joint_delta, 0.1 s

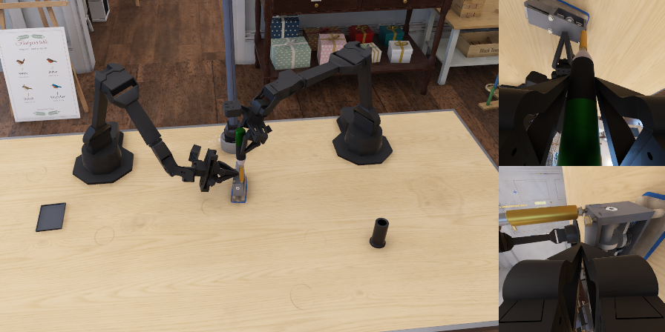R joints 50 22 123 118 54 123, 253 -15 89, -13 96 -26, 2 -26 -97, 0. L joints 60 15 75 11 65 -24, 293 2 217, 6 -45 -89, 99 15 0, 30. Camera 1480 -94 1152, -76 8 -64, 10 99 0

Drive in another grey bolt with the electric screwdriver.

L500500502501498500495
